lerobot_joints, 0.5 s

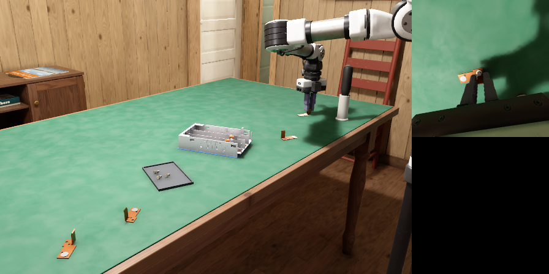R joints -25 83 107 109 103 76 -60, 629 -227 789, 0 0 -100, -46 -89 0, 14. Torso joints 681. Base. Camera -81 1170 1224, 63 -69 -35, -74 -68 0
{"j1.pos": -24.8, "j2.pos": 82.6, "j3.pos": 107.1, "j4.pos": 109.2, "j5.pos": 102.8, "j6.pos": 76.5, "j7.pos": -59.6, "grip.pos": 12, "t1.pos": 680.7, "forward.pos": 0.0, "left.pos": 0.0, "turn_left.pos": 0.0}

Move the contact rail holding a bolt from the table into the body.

{"j1.pos": -25.1, "j2.pos": 83.5, "j3.pos": 106.2, "j4.pos": 109.8, "j5.pos": 101.8, "j6.pos": 77.2, "j7.pos": -59.6, "grip.pos": 8, "t1.pos": 680.7, "forward.pos": 0.0, "left.pos": 0.0, "turn_left.pos": 0.0}
